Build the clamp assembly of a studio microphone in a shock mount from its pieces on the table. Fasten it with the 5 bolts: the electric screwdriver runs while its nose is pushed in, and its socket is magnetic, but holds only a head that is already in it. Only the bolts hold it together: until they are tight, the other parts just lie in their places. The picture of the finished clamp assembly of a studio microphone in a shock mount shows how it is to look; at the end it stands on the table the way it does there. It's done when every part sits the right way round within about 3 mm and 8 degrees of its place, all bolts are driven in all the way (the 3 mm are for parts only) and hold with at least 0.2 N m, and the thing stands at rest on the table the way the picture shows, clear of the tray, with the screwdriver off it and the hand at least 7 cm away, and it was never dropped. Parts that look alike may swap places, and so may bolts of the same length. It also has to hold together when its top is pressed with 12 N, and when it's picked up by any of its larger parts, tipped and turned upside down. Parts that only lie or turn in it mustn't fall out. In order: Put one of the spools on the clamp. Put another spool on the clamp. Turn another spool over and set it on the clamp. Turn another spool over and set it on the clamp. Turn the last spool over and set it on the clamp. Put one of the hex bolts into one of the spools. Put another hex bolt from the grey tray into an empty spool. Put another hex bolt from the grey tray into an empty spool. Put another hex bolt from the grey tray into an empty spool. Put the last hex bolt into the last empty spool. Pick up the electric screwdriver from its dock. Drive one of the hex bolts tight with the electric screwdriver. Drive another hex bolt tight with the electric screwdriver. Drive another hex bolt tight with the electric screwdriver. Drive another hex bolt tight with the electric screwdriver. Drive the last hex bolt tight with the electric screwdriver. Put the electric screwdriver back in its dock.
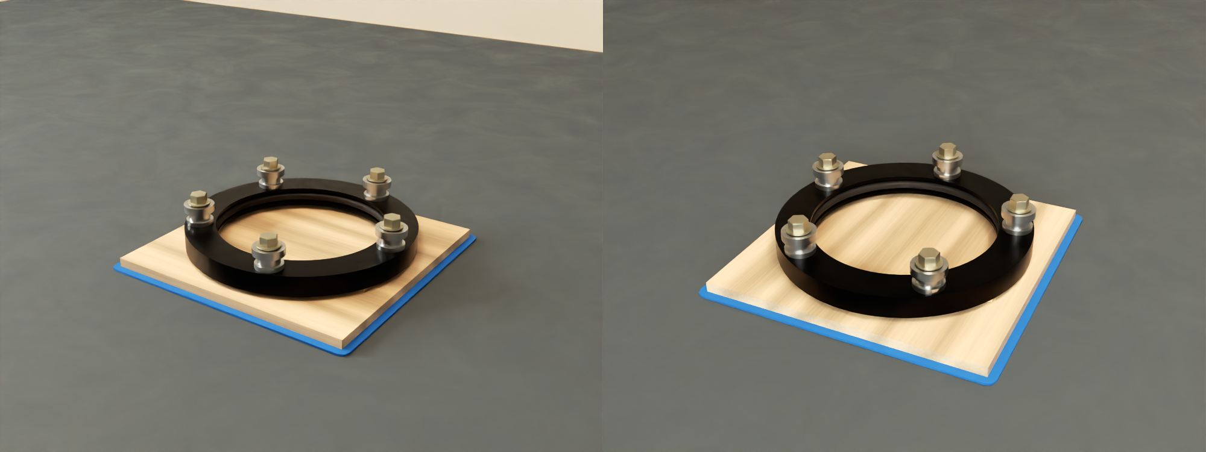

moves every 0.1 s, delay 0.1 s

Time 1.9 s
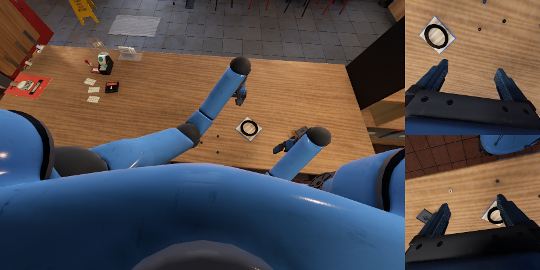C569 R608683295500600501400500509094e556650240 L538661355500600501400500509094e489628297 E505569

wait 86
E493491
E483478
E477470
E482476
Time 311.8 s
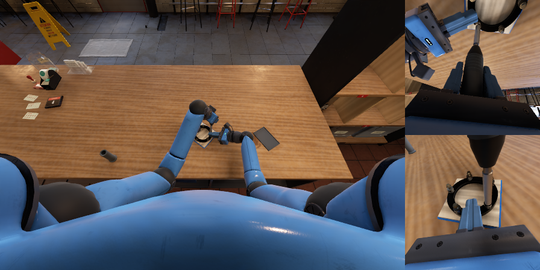C562 R514704358417544533537499593000e558650264 L519673367535586538428499569038e465645277 E500562

L500505500
hold
hold
hold
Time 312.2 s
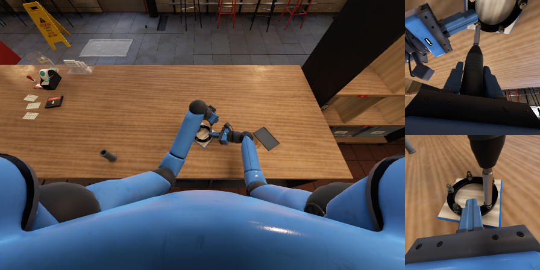C562 R514704358417544533537499593000e558650264 L519673367535586538428499569038e465645277 E500562

L500506500
hold
hold
hold
hold
hold
hold
hold
hold
hold
hold
hold
hold
hold
hold
hold
hold
hold
hold
hold
L500505500
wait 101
L500504500
L500501500499499500500
L500497500499498500500
L500493500
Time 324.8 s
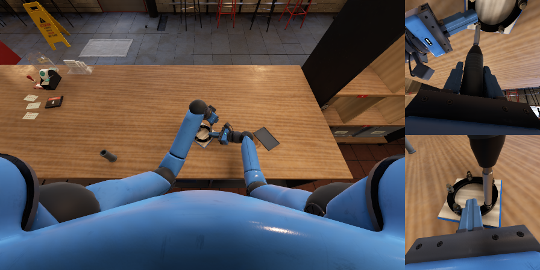C562 R514704358417544533537499593000e558650264 L519673367535586538427499569038e465645277 E500562

L499488501
L497482503
R499505498 L491483508499501500500
L484491515
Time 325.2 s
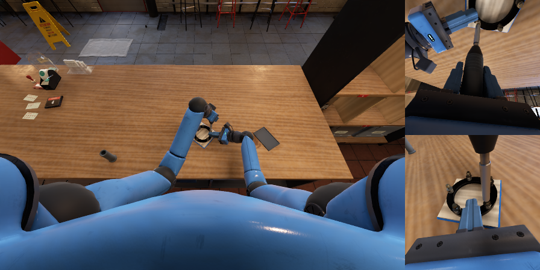C562 R514704358417544533537499593000e558650264 L518667367534586537427500568038e465644280 E500562

L480498519500501500500
L480499518500501500500
L483500515500501500500
L488502511
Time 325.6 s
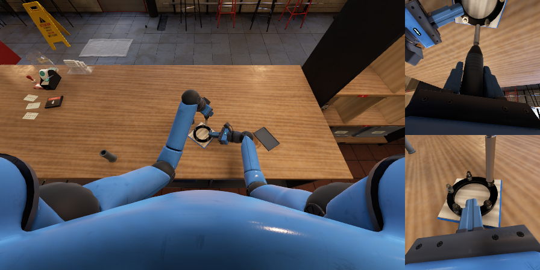C562 R514704358417545533537499593000e558650264 L510666374535586536428500570038e463642284 E500562

L492504507
L496506504
L499505502
L500502500500501500500
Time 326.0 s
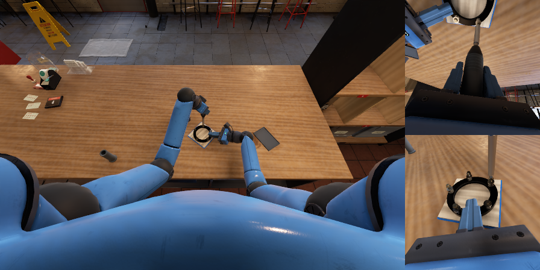C562 R514704358417545533537499593000e558650264 L507668377535586536428500570038e462642285 E500562

hold
hold
hold
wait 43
L500501501500501500500
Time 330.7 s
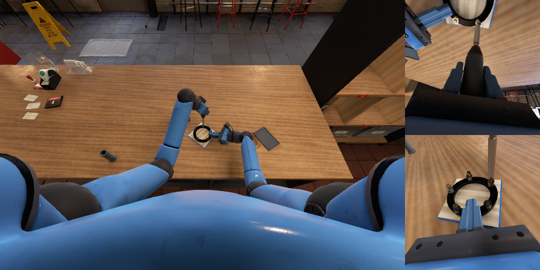C562 R514704358417545533537499593000e558650264 L507669377535586536429500570038e462642285 E500562

L500504500500504499500
L501505500500506499500
L500503500500502500500
hold
